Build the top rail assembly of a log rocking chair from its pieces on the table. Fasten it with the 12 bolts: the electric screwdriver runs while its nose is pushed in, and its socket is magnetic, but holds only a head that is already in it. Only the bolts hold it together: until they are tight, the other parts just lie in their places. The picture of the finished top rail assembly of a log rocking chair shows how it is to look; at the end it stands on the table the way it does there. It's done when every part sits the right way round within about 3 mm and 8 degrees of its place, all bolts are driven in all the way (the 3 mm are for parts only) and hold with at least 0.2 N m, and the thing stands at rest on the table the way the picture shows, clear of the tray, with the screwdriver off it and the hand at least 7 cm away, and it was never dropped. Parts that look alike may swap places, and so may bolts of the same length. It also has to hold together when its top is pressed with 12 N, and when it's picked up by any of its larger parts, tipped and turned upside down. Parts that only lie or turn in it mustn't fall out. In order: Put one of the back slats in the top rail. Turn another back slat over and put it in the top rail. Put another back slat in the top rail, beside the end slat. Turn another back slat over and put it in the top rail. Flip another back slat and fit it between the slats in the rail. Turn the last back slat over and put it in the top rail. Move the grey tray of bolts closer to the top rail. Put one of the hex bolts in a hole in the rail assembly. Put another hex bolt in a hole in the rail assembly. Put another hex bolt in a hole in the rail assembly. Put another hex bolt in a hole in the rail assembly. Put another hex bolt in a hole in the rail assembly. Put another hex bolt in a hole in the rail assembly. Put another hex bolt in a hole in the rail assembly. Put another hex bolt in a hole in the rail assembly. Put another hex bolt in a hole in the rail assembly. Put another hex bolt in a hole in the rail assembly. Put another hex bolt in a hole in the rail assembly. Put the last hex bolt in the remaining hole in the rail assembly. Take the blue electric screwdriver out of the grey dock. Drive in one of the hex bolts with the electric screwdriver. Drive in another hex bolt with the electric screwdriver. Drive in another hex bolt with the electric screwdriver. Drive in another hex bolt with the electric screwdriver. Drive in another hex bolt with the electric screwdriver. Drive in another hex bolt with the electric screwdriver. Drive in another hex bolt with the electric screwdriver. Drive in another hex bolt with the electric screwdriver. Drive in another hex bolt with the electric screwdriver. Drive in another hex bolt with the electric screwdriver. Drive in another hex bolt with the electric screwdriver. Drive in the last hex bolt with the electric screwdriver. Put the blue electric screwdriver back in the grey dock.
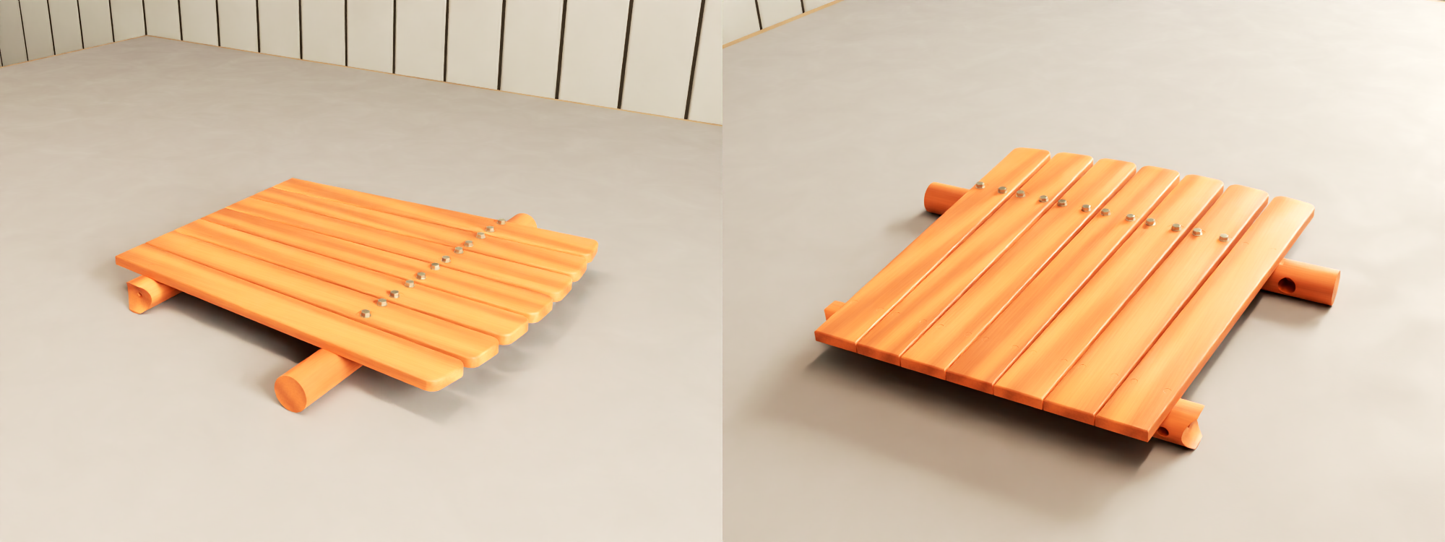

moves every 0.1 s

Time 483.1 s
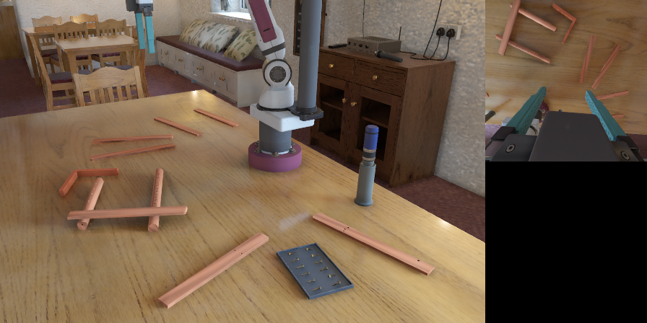C525 R428549559498600500455499589080

hold
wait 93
R501502497
R506508484500503500500
R512515469500506500500
R516521460500508499500
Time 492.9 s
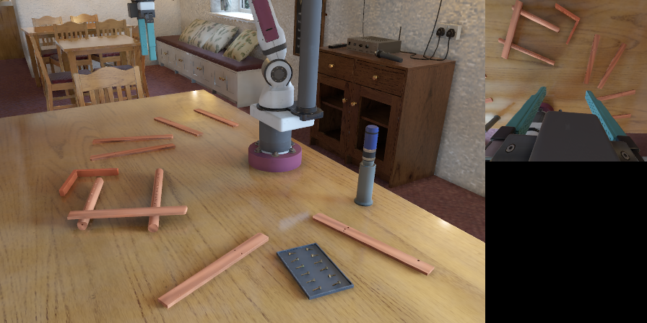C525 R432554550498600501460498592080

R519524456499509499500
R520525454499510499500
R520525454499511499500
R519525454499512499500
R518524453498513499500
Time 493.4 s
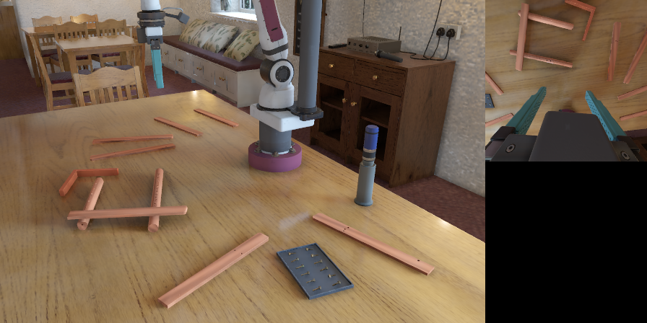C525 R442567526499600502479498598080

R518523453498513498500
R518523454498514498500
R518524454498514499500
R518525454499514499500
R518524454499515499500
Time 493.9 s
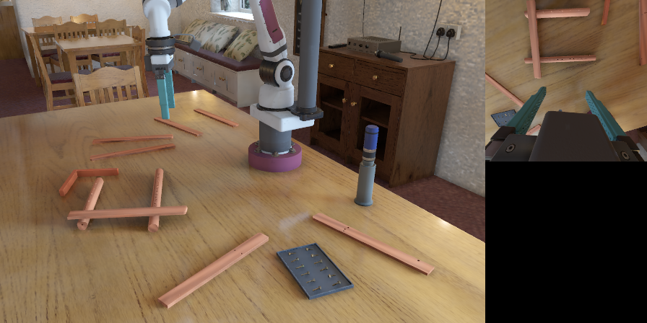C525 R453580502501600502505498600080

R518524453498515499500
R518524452498515499500
R518524452498515498500
R517525453498515498500
R517525452498514499500
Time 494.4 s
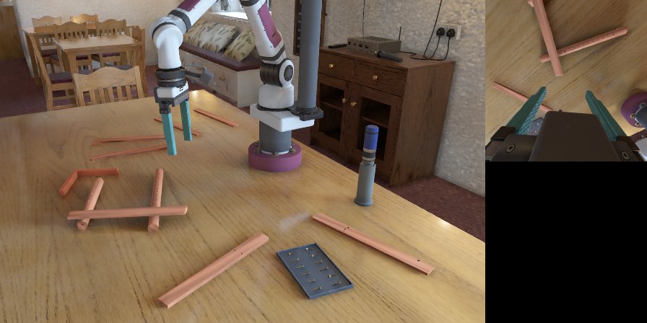C525 R463594477504600501532498595080

R517524453498514499500
R517524454498514499500
R517525454498513499500
R517526453498513499500
R517526453498512499500
